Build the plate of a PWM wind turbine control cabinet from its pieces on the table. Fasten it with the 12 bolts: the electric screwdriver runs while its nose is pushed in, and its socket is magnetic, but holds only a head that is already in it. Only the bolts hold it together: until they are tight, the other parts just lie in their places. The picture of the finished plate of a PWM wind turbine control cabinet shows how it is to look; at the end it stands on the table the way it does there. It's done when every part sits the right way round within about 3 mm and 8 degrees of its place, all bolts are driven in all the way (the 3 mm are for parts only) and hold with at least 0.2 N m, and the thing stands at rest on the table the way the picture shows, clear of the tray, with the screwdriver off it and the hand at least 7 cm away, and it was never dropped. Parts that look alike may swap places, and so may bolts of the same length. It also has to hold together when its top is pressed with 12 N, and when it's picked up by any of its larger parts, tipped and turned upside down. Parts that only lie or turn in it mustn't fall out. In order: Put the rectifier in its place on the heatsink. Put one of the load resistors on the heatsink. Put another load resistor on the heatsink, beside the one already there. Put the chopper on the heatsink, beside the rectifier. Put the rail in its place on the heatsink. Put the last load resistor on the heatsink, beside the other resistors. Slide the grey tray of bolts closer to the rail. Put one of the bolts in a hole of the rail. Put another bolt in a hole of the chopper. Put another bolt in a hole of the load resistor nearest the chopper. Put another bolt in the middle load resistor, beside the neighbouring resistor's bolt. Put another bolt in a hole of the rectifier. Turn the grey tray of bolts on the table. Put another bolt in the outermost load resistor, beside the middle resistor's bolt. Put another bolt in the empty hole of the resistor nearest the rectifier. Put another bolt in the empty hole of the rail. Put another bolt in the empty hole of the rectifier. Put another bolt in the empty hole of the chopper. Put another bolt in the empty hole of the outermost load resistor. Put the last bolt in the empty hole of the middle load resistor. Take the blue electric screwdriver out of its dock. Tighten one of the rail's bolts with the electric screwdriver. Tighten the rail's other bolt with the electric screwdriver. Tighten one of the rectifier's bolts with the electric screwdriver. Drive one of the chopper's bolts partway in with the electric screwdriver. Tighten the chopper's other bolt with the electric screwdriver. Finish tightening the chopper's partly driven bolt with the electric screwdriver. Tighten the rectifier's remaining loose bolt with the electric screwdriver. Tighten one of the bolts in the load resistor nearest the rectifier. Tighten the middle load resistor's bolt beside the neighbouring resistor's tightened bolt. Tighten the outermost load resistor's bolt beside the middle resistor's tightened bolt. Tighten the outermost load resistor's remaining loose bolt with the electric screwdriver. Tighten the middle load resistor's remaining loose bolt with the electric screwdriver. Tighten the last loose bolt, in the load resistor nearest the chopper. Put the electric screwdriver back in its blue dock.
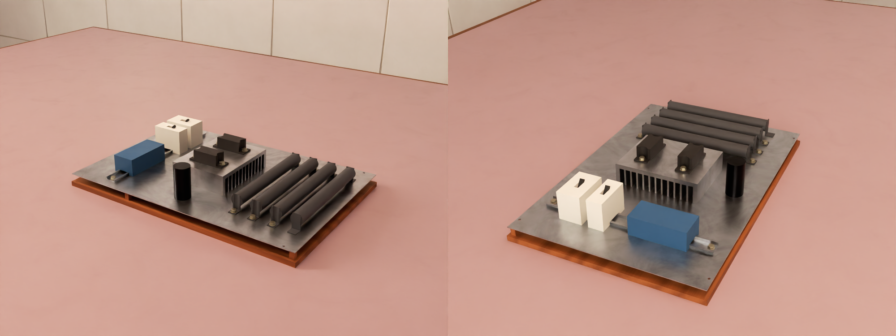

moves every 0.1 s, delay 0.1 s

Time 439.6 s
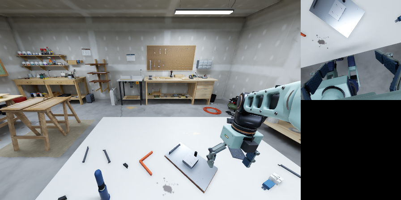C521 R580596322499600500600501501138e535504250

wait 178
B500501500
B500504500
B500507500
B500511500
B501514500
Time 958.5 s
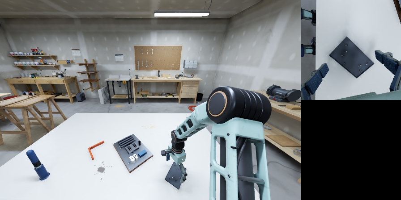C521 R537659359501600500458501591138e549521305

R500495500500501500500
R500494500501504500500
R500494501502507500472
R500493501502510500500
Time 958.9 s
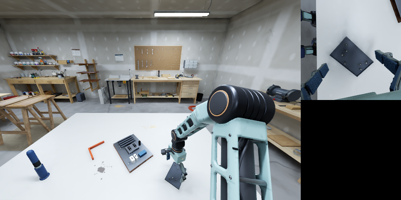C521 R537657359501600501462500593138e549520303

R501493500503513500500
R501494500504516501500
R501495500504518501500
R500495501504518501500
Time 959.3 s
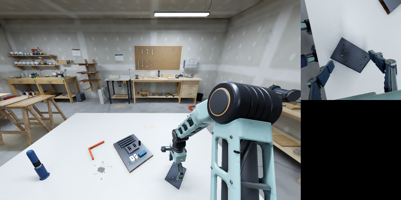C521 R538654359501600506483494598110e547518300

R500496501504518501500
R501496500504517502500
R501497500504517502500
R501497501504518502500
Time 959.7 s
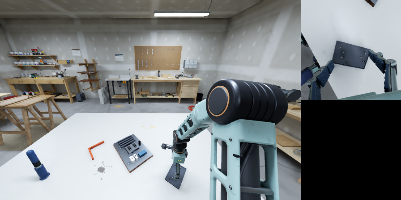C521 R538653359500599512510488599110e544515296

R500498500504518502500
R500498500504518503500
R500497501504517503500
R501498501504517503500
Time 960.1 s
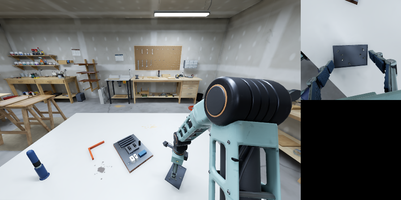C521 R538652359501598518538483591110e541513293

R500498502504518503500
R501499503504517504500
R501499504504517504500
R501500505503518504500
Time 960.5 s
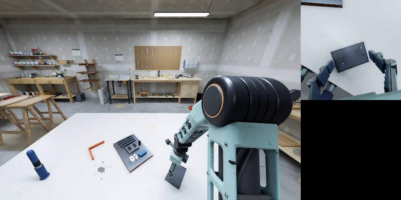C521 R539651360501597524562481576110e538512292

R500500505503517504500
R501501506504517505500
R501501506504517505500
R501501506503517505500
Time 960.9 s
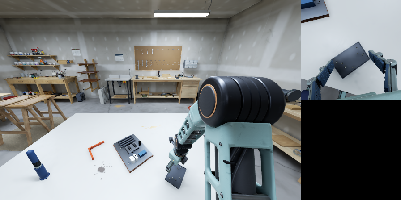C521 R539651362501596529581483556110e536513292

R501502506503517505500
R501502506503517506500
R501502506503517506500
R501503506503517506500
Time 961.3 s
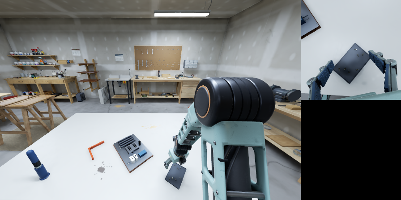C521 R539652365501595533594488532110e535513293

R500503506503516506500
R501502505503517506500
R501501504503517506500
R501500504503517507500
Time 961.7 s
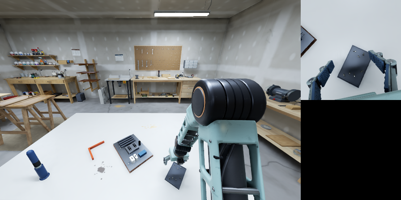C521 R539653367501593536600497505110e534514295

R501499504502517507500
R501498504502516507500
R500497504502516507500
R501496503502517507500
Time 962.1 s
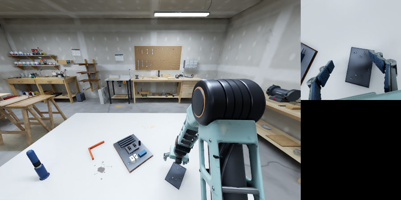C521 R540653369501592539598508479110e534514296

R500496503502516507500
R500496502502516507500
R501495502502517508500
R501495502501516508500
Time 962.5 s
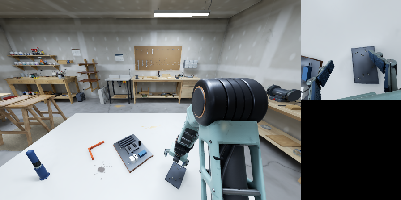C521 R540651370501591542587519456110e534514295

R501496501501516508500
R500496501501517507500
R501497500500517507500
R500497500500516508500
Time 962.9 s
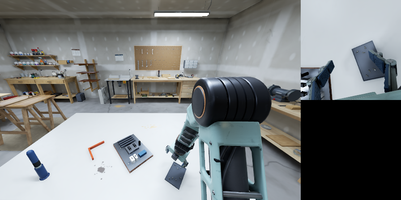C521 R540649370501590543570530435110e533513293

R501497500501516508500
R500497500501516507500
R500498499500517507500
R501499499499517508500
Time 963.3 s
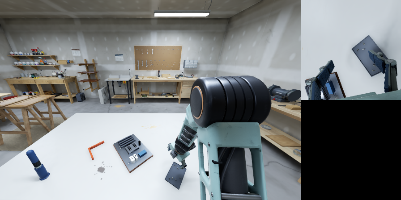C521 R540648370501590543547537420110e532513292

R501499499500517508500
R501500498500516507500
R501500497499516507500
R501500497499516507500
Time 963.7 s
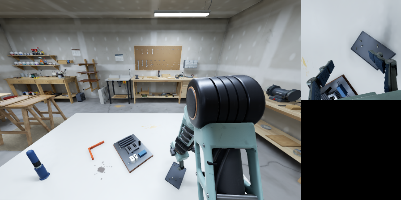C521 R540647369501591542521541411110e529513292

R500500497499517507500
R500501496499517507500
R500501496499517507500
R500502495498516507500
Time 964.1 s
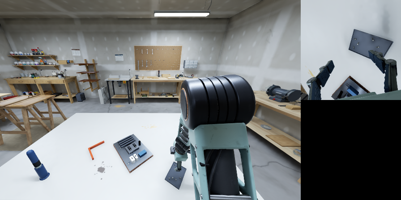C521 R540647368502592540492540409110e526513292

R500502495498517507500
R501502496498517507500
R501503495498517507500
R500503494498517506500
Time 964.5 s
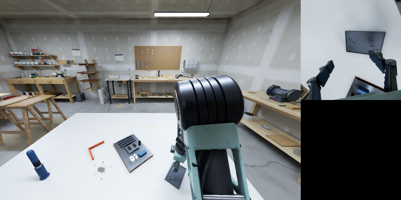C521 R540648366501593536461534414110e522513292

R500503494498517506500
R500503494498517506500
R500504494497517506500
R500504494497517506500
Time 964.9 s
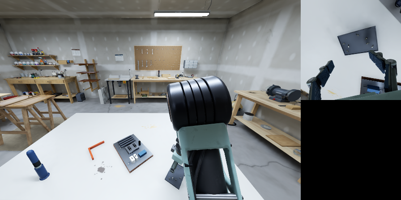C521 R540649364502594533440527425110e519514292

R500504494497517505500
R500503495497517505500
R500504496497517505500
R500504497497517505500
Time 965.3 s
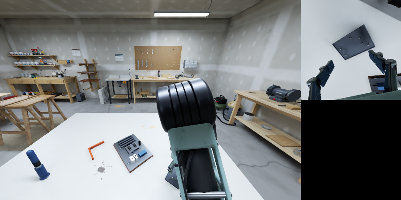C521 R540651361502596528420518443110e515516294

R500504498497517504500
R500504498497517504500
R500504499497517504500
R501503500496517504500
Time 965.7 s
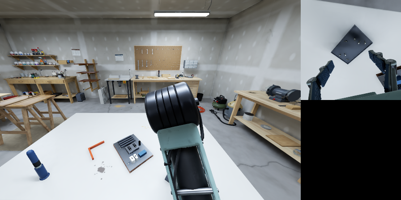C521 R540653361502598522405509469110e509519297

R501503500496518504500
R501503500497518503500e485511508
R500502500497518503500
R500502500496517503500
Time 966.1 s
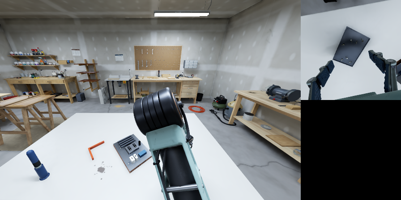C521 R541654361502599517400503493110e504522300

R501502500496516503500
R501501500497511501500
hold
hold
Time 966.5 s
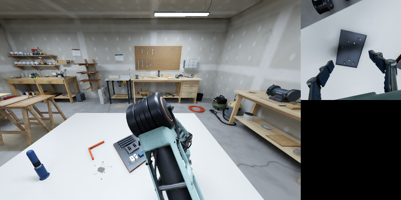C521 R541655361502599511401501513110e499527303

hold
hold
R500500500500503501500
R500500500498510501500
R500501500497515502500
